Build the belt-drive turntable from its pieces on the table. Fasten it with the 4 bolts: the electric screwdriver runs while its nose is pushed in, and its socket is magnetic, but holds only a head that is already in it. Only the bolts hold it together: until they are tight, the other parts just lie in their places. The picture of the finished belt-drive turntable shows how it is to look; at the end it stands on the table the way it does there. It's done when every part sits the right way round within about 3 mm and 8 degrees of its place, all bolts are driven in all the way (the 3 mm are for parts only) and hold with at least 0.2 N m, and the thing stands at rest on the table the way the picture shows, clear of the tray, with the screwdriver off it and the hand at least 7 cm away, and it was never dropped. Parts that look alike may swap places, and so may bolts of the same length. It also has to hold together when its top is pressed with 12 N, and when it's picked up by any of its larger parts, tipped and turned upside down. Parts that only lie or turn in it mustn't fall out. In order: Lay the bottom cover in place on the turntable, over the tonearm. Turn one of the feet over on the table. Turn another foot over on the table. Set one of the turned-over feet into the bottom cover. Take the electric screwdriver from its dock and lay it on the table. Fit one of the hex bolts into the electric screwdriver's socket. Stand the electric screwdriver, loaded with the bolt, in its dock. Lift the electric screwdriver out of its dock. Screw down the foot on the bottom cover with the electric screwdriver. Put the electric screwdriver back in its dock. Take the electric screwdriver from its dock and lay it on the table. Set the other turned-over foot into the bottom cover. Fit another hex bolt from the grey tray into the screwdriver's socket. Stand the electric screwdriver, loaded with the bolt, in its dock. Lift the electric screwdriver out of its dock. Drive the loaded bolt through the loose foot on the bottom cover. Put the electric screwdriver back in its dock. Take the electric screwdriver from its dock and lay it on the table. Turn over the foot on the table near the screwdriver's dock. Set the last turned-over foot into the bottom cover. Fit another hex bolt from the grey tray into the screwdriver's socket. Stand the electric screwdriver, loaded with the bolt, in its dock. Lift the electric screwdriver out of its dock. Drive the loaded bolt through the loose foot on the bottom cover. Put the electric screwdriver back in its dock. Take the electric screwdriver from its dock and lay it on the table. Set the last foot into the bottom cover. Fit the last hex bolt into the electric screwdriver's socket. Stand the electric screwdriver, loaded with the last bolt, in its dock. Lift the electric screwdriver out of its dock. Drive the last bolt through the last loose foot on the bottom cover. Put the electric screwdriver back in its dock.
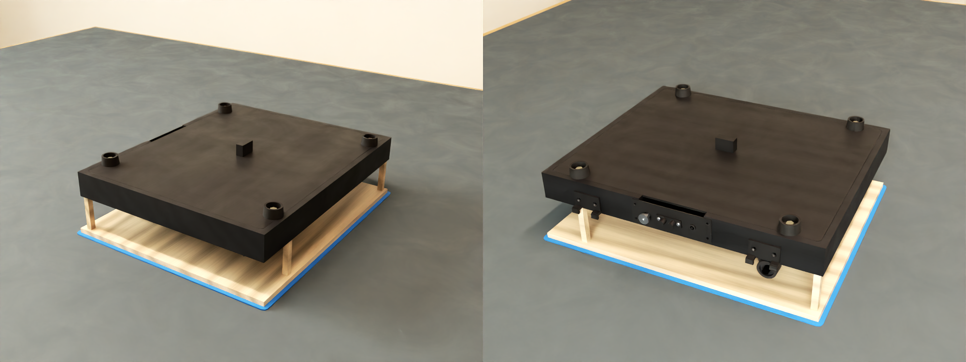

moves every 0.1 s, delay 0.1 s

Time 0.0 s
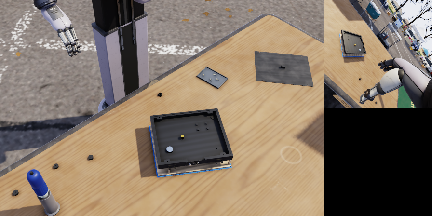C550 R433659448499600501566502425080t513490603i518589604m503589605r489590602e457582516

R501499501
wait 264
R501500500
R503501499500499501500
R506504497501496501500
R511507494503492503500e496502492
R517512490505487504500
R524516486506483505500e492504484
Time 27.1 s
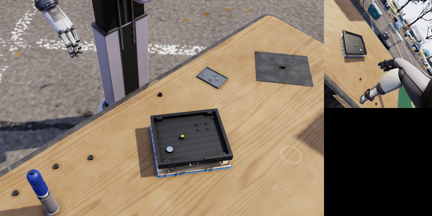C550 R435660447497600503569504428080t513490603i518589604m503589605r489590602e457583514

R531519483506478506500e490506480
R539522480505474507500e487508477
R546523477504469507500e486510473
R554523475502466506500e485512470
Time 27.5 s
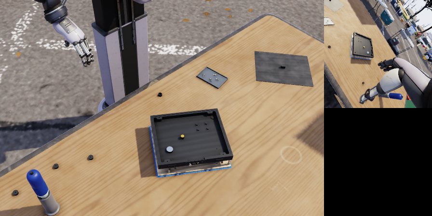C550 R444666442489599507583513446080t513490603i518589604m503589605r489590602e454585507

R562520472500464505500e484515468
R569516471496463503500e482517467
R575509469492463500500e481520467
R580502470489464497500e482522467
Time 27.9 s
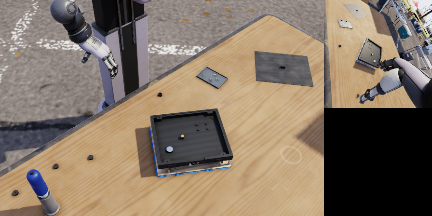C550 R462673433482598502596519480080t513490603i518589604m503589605r489590602e449590497

R582497473491469496500e486526465
R580495479496475496500e492529463
R575494484500483497500e497532461
R566492485503489498500e499535462
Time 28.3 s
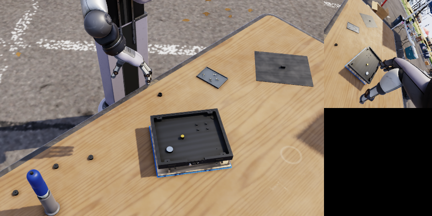C550 R486673425486598490598515512080t513490603i518589604m503589605r489590602e447598486

R556489484503496497500e499536465
R544486481502501496500e498536469
R532483478502506495500e496535473
R521481475501510495500e494534477
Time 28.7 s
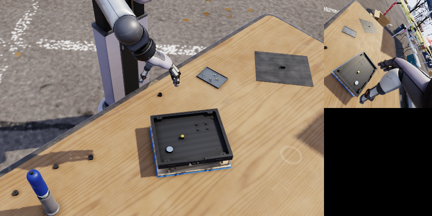C550 R504670420489599492598513518080t513490603i518589604m503589605r489590602e447608476

R510481472501513494500e493532480
R501482471502516494500e492529483
R494484472502517494500e492526486
R489486474502517495500e492522489
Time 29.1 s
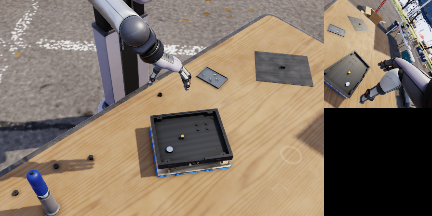C550 R507665411493600495600507505080t513490603i518589604m503589605r489590602e445618470

R486489477502515496500
R486492481502513497500e494515494
R488494486502510498500
R492496491501507498500
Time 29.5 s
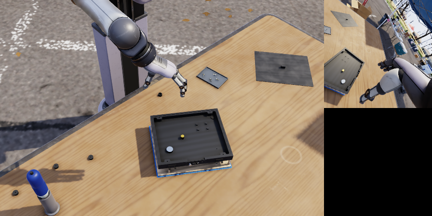C550 R504661404497600498599503489080t513490603i518589604m503589605r489590602e443622468

hold
hold
hold
hold
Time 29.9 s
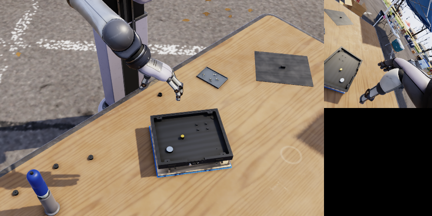C550 R502661402498600499599502485080t513490603i518589604m503589605r489590602e443623468

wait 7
R500503502e499507499
R500510502e499513499
R500519501e499522499
R500527501e500529499
R500534501e500536499
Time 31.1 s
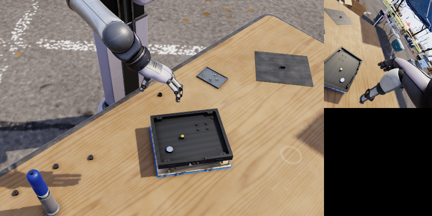C550 R502664402498600499599502485080t513490603i518589604m503589605r489590602e442628468

R500540501e501542500
R500544502e501546500
R501546502e502549501
R500547502e503550502
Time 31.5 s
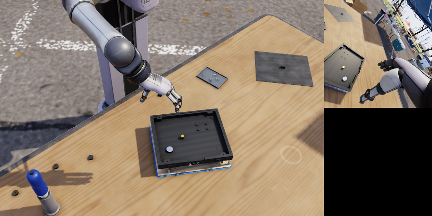C550 R502677402498600500599502485080t513490603i518589604m503589605r489590602e441640467

R500545502e505550503
R500542502e506547504
R500536502e507542505
R500529502e508535506
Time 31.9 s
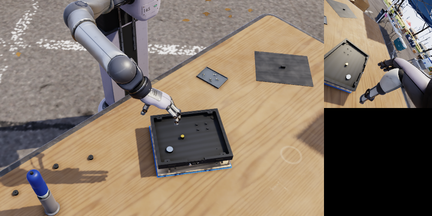C550 R502691402498600500599502485080t513490603i518589604m503589605r489590602e440654466

R500521502e509527507
R500512502e509518507
Re508511506
hold
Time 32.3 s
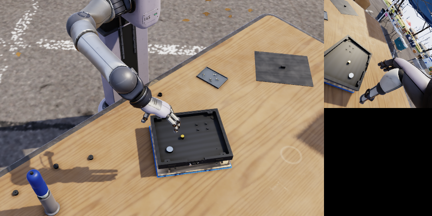C550 R502697402498600500599502485080t513490603i518589604m503589605r489590602e442660467

hold
hold
hold
hold
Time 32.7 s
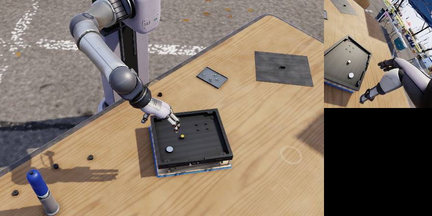C550 R502697402498600499599502485080t513490603i518589604m503589605r489590602e442660468

hold
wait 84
Ri501500500r500493501
Rm501500500r500468497
Ri502500500m502500500r501447475
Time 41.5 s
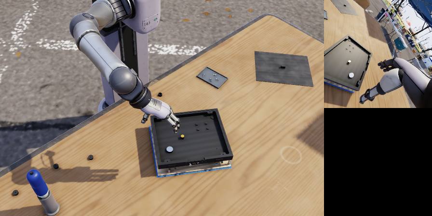C550 R502698402498600499599502485080t513490603i518589604m504589605r489578603e442660468

Rr502455458
Rr501478462
hold
Rr501499493
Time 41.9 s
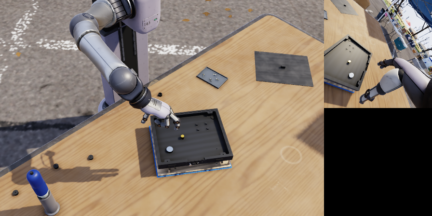C550 R502698402498600499599502485080t513489603i520589604m505589605r491534561e442660468

Rr501500495
hold
hold
hold
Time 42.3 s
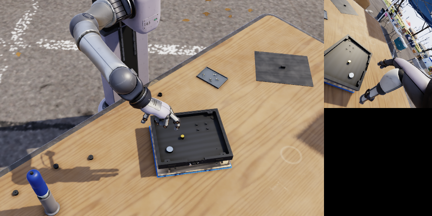C550 R502698402498600499599502485080t513489603i520589604m505589605r492534556e442660468

hold
B501504500
B502512500
B503523500
B504533501
B505543501
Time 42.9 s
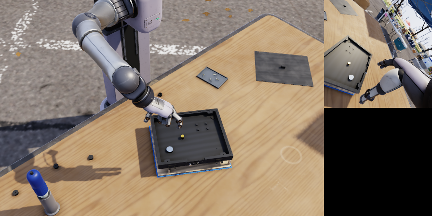C550 R507698405498600500599501485080t513489603i520589604m505589605r492533556e449660472

B506550501
B507557501
B508563502
B508568502
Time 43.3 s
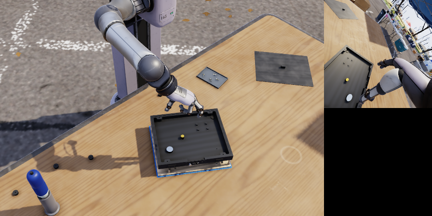C550 R525698418498600499599501485080t513489603i520589604m505589605r492533556e469660485

B508571501
B509572501
B509572501
B509571502
